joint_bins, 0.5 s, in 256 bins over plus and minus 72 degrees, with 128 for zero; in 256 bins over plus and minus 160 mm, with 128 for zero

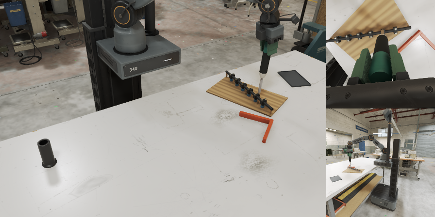R joints -36 43 70 9 59 131, 520 368 247, 2 19 -98, 99 -15 0, 30. Torso joints 525. Base. Camera 1267 -544 732, -71 42 -57, 51 86 -1

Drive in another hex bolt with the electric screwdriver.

128 128 127 128 129 128 0 128 128 128 128
